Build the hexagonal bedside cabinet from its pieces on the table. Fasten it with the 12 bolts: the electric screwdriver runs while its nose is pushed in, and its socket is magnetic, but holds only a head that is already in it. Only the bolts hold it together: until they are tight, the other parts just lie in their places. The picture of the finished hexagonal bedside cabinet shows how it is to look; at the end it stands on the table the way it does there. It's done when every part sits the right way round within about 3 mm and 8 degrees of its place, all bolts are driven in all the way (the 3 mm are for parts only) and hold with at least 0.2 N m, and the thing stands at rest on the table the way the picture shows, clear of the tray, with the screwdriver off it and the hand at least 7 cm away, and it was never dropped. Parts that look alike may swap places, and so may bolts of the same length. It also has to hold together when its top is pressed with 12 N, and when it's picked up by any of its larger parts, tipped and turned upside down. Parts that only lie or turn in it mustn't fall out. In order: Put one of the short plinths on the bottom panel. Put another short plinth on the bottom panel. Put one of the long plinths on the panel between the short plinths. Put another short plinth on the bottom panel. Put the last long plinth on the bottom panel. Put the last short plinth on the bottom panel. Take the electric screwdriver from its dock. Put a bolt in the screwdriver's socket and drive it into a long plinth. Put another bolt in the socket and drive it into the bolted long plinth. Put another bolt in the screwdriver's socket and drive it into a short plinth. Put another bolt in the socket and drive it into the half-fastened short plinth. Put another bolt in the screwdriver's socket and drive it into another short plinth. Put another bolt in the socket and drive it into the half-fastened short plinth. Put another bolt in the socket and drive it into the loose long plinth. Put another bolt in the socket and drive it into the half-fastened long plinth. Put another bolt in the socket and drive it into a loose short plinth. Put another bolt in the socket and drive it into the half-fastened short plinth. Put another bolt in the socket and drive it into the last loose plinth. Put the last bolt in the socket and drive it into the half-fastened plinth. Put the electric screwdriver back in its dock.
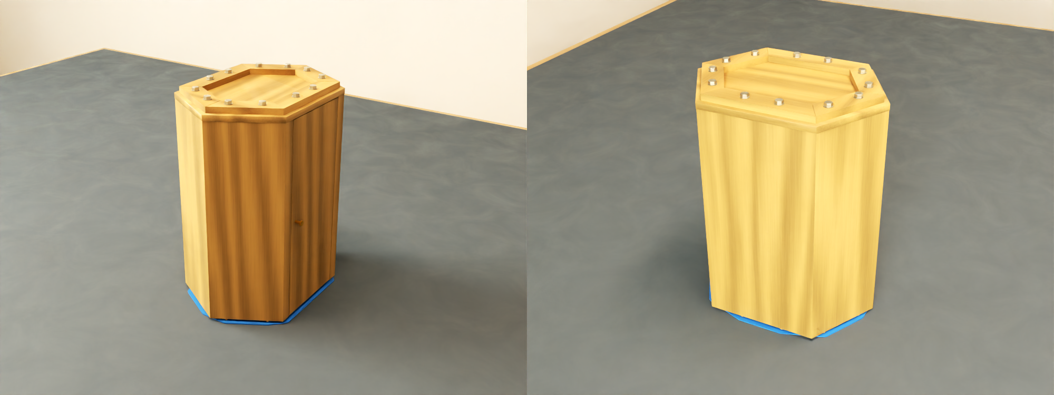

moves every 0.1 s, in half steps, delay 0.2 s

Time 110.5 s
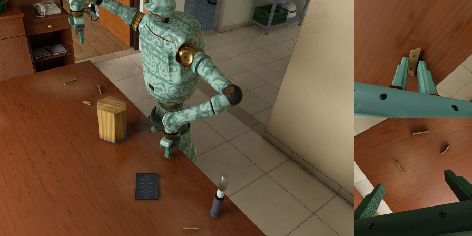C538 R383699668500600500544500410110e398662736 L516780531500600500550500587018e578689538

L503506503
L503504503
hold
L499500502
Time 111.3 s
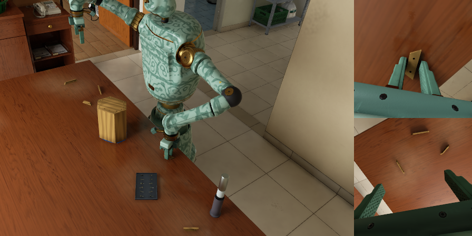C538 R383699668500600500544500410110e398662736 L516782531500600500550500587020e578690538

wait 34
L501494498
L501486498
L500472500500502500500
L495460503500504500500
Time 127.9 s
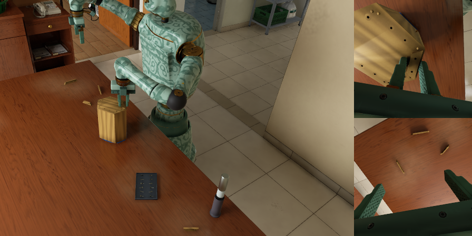C538 R383699668500600500544500410110e398662736 L457733565500600500599500513024e518694530

L504464501
L503446500e491474498
L500432500
L500426500e491442498
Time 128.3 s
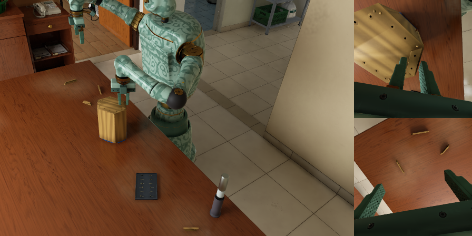C538 R383699668500600500544500410110e398662736 L457730565500600500599500513024e517692530

L501426498
L503440500
L502460501
L500478503
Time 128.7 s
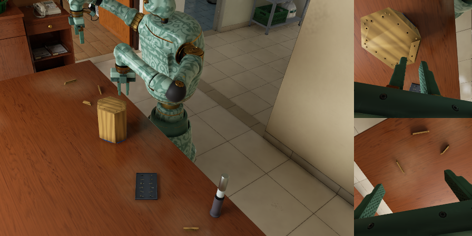C538 R383699668500600500544500410110e398663736 L457715565500600500599500513024e516681529

hold
hold
hold
hold
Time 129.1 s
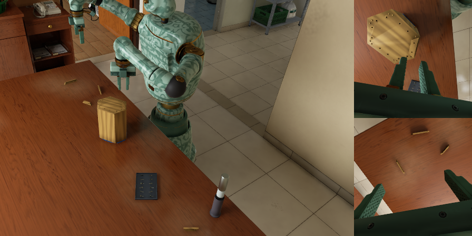C538 R383699668500600500544500410110e398663736 L457709565500600500599500513024e515677529

hold
L502498501
B499504500
B498513500
B497525500
B495537500
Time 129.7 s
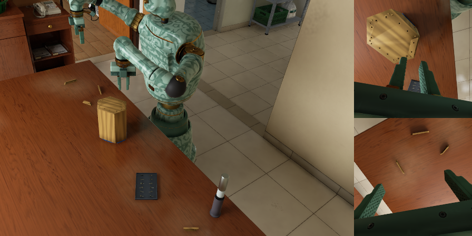C538 R383699668500600500544500410110e399663736 L457709565500600500599500513024e516677529

B494545499
B493549499
B493548500
B494544500
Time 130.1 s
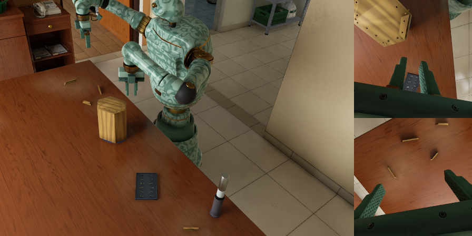C538 R395699656500600500544500410110e409663726 L469709553500600500599500513024e525677519

B495536500
B496525500
B498512500
hold
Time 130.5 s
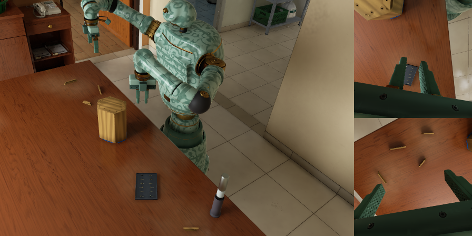C538 R407699643500600500544500410110e422663713 L481709540500600500599500513024e538677506

hold
hold
hold
hold
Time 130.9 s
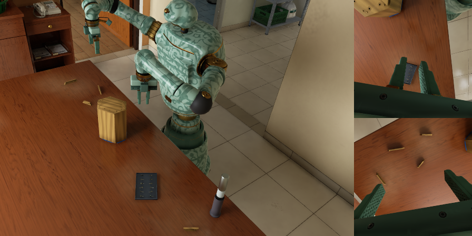C538 R408699643500600500544500410110e424663711 L482709540500600500599500513024e540677504

hold
hold
hold
hold
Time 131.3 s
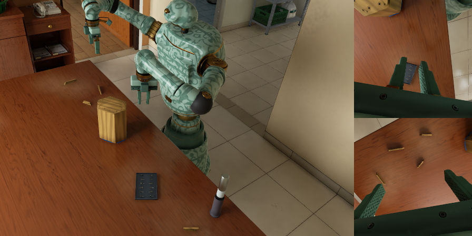C538 R408699642500600500544500410110e424663711 L482709539500600500599500513024e540677504

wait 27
R500504500500502500500 L504498495
R500516500500506500500 L513496485
R499536502500512500460 L527490468
R499562504500522500460 L544482448
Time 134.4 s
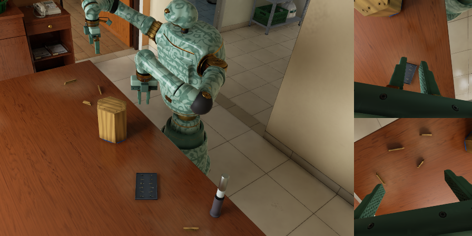C538 R408699642500600500544500410110e424663711 L482709539500600500599500513024e541677504

R499582507500530500460 L558478431
R495594506499534502460 L566476425
R490598505499534502466 L569476422
R492600504500536500500 L564476421
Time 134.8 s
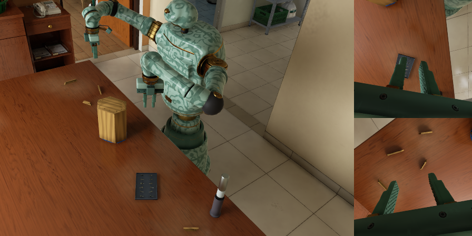C538 R408712643500600501530500405052e423669713 L491706529499600500599501513024e553675501

R493600505500536500500 L555478429
R494598508499536502500 L538480449
R495596512499536502500 L521486468
R492596512499534502500 L509492486
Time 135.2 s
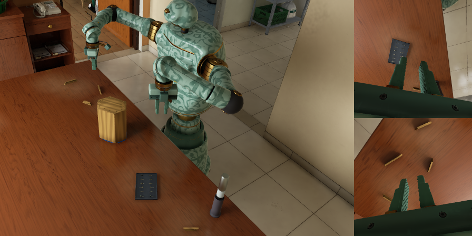C538 R406733644500600501504501400018e423677714 L504701513499600501599501513024e571672501

R491594511500534500500
R491592508500534500500
R492580506499530502500
R495558503499520502500
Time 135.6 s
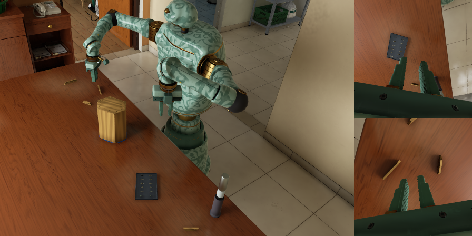C538 R404753646500600501478501402018e423684714 L507700509499600500599501513024e574671502

R496532502499512502500
R499514502
hold
hold
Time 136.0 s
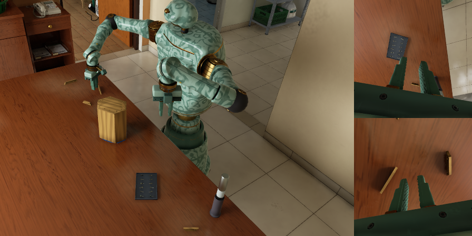C538 R403767647500600501463501407018e422689713 L507700509500600500599500513024e574671502

hold
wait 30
R498500496
R495502488500500500496e492496485
R489506473
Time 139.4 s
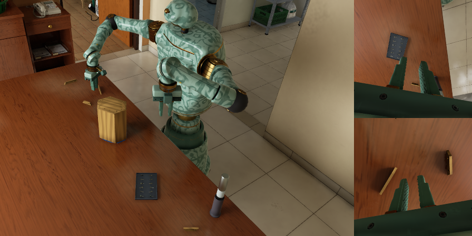C538 R403767647500600501462500407018e422689713 L507700509500600500599500513024e574671502

R484510457
R480514446
R475518440
R475522442
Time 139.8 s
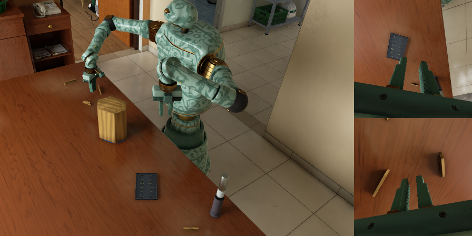C538 R401768642500600501462501407014e419690707 L507700509500600500599500513024e574671502

R477522449
R484522466499502502500
R493524484
R498524499
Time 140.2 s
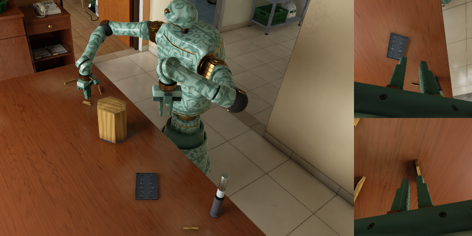C538 R396773630500600501462501407014e415693694 L506700509500600500599500513024e573671502

R500520503
R503512505
R505504507
R505500510
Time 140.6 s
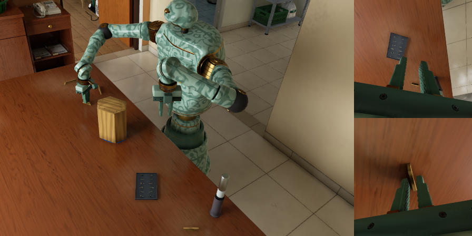C538 R395778628500600500461500408014e415696691 L506700509500600500599500513024e574671502

R504500511
R502500510
R502498507
R503498505
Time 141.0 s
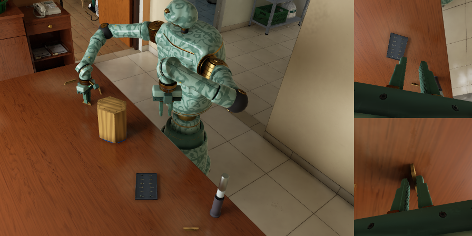C538 R395779630500600500461500408014e416696693 L507700509500600500599500513024e574671502

R503498503500500500504
R502502501
R500504500500500500504
R498506499
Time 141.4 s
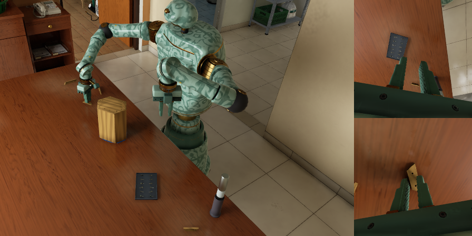C538 R396779631500600500462500408018e416696694 L507700509500600500599500513024e574671502

R498508499500500500503
R500508500
R500506500
hold
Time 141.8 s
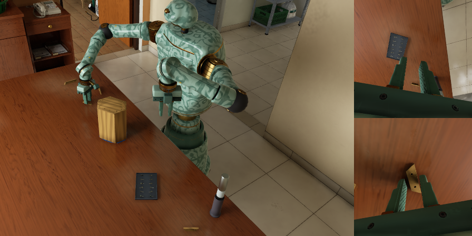C538 R396780631500600500461500408025e416696694 L507700509500600500599500513024e574671502

R502500501
R502500501500500500484
hold
hold
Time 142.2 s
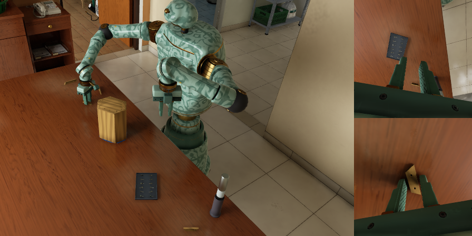C538 R396781631500600500462500408025e416697693 L506700509500600500599500513024e574671502

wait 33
R502498501
R502492501
R502482501
R503466497500506500500
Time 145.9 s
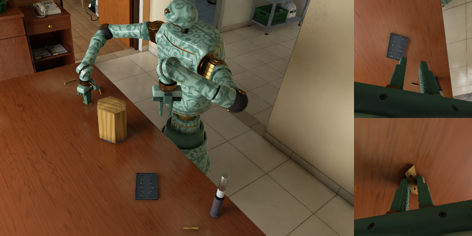C538 R396781631500600500462500408016e416697693 L506700509500600500599500513024e574671502

R508452491500514500500
R514438478500532500500
R521430466500550500500
R525424458501558498500
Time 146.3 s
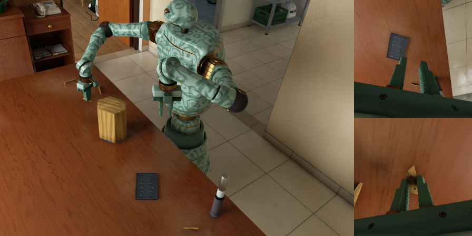C538 R397773629500600500455500411016e416694694 L506700509500600500599500513024e574671502

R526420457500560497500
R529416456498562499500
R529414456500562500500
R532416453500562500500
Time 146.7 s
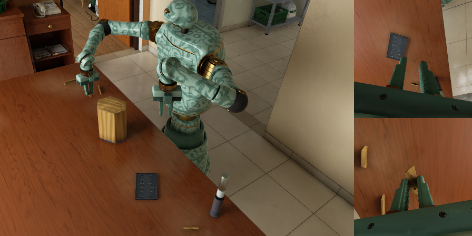C538 R402757621500600500422500438016e414689691 L506700509500600500599500513024e574671502

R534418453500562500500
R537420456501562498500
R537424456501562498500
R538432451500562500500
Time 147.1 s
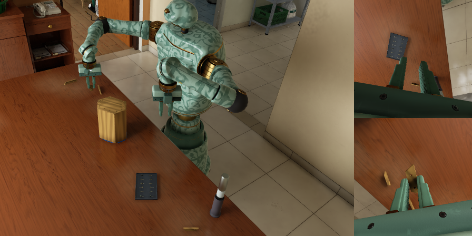C538 R409739611500600500402500479009e413683684 L506700509500600500599500513024e573671502

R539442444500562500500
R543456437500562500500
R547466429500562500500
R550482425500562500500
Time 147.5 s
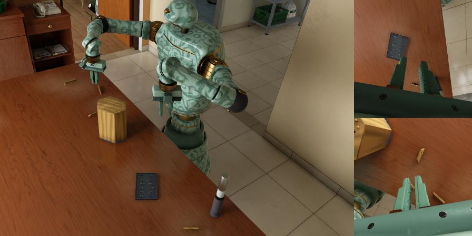C538 R417726600500600500403500524008e413678673 L507700509500600500599500513024e573671502

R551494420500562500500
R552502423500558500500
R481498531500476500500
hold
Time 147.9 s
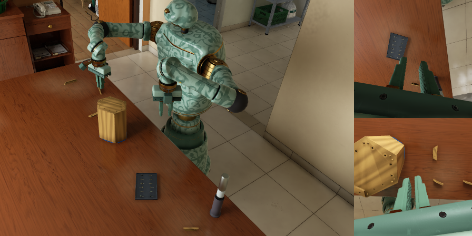C538 R427722583501600501424500565008e415678656 L507700509500600500599500513024e573671502

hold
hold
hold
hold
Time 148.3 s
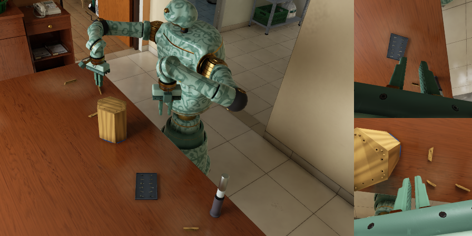C538 R424722590501600501415500552008e414676660 L506699509500600500599500513024e573671502

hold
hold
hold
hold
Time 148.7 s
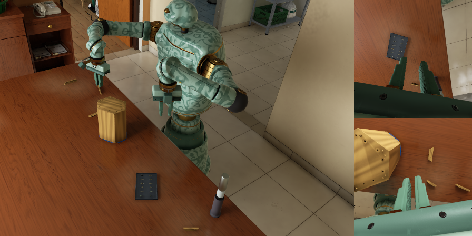C538 R424722590501600501414500552008e414676660 L506699509500600500599500513024e574671502

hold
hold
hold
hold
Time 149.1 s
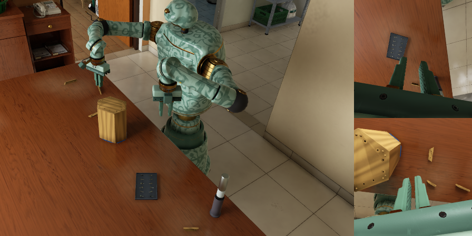C538 R424722589501600501414500552008e414676660 L506700509500600500599500513024e574671502

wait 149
R500500503500500500521
R492500509500502500500
R482500521500504500500
R462504539500508500500
R445514550499510502500
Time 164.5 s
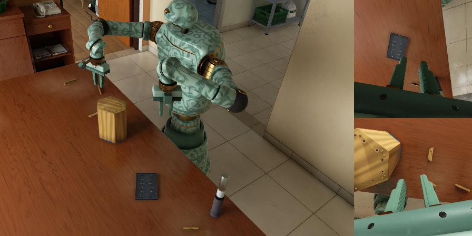C538 R423722590501600501415500552029e414677661 L507700508500600500599500513024e574671502

R450538547499512502500
R466564534500512500500
R480586520500514500500
R487596510500514500500
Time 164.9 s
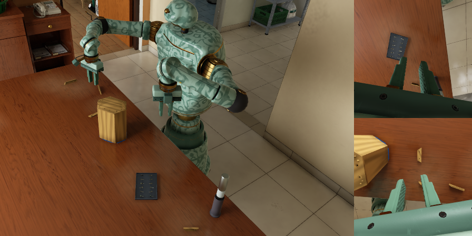C538 R414726599500600500419500558029e413679670 L506699509500600500599500513024e574671502

R489600509500514500500
R488598511499514502500e507562511
R488596511499512502500
R489590509499512502500
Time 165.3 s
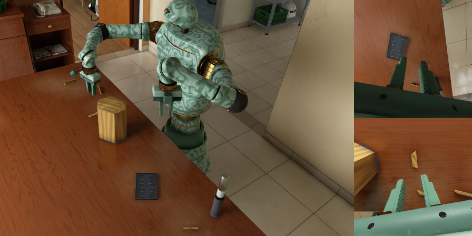C538 R410746602501600501425500566029e413690674 L507700509500600500599500513024e574671502

R495568506499510502500
R497542503499506502500
R500518500
R500506500
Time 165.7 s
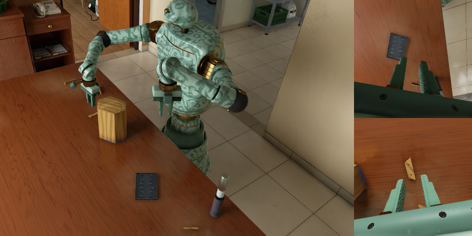C538 R408765604500600500431500572029e415701675 L506700509500600500599500513024e574671502

hold
hold
hold
hold
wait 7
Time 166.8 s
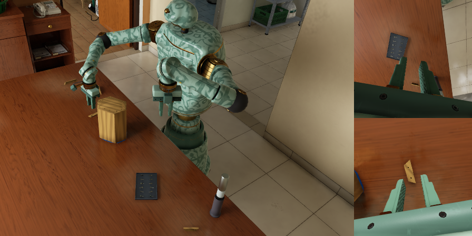C538 R408767604500600500431500573029e415702675 L507700509500600500599500513024e574671502

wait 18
R502500501500500500495
R503508500
R506518500
R508534496
R511544493
R509540492500502500500
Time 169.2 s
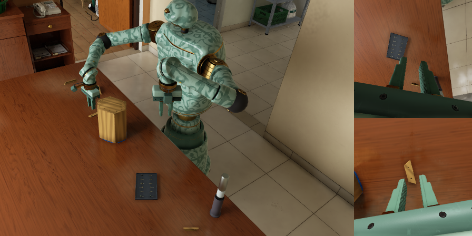C538 R408769604500600500431500573024e415703675 L507700509500600500599500513024e574671502

R507530495
R504520498
R502518501
R499516502
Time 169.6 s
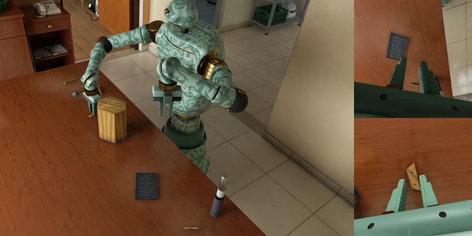C538 R410777602500600500432500573024e417708673 L506700509500600500599500513024e574671502

R499516502
R500510500
hold
R500500500500500500484
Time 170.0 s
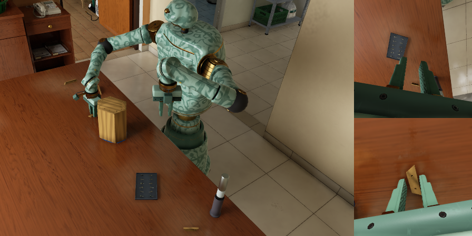C538 R410781602500600500432500573024e417710672 L506700509500600500599500513024e574671502

hold
hold
hold
hold
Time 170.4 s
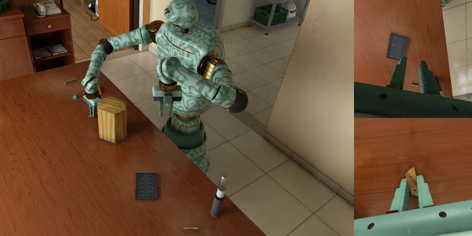C538 R410782602500600500432500573016e418710672 L507700509500600500599500513024e574671502

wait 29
R502494501
R502488501
R503472500
R504454498
R501432498
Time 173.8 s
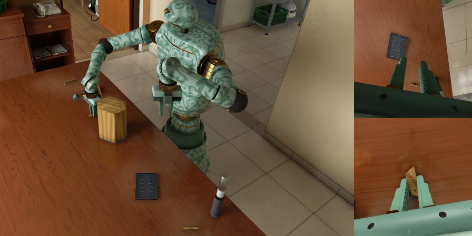C538 R410780602500600500432500573016e417709672 L506700509500600500599500513024e574671502

R503414500500502500500
R504402498500504500500
R505396497
R505398497501502498500
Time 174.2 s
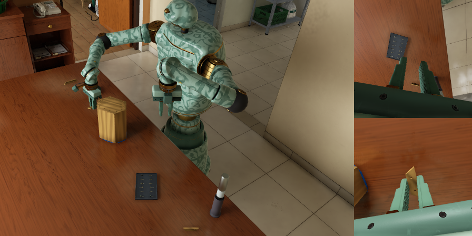C538 R410765602500600500433500574016e415703674 L506700509500600500599500513024e574671502

R506400500501504498500
R508404499
R511404493500504500500
R514412483
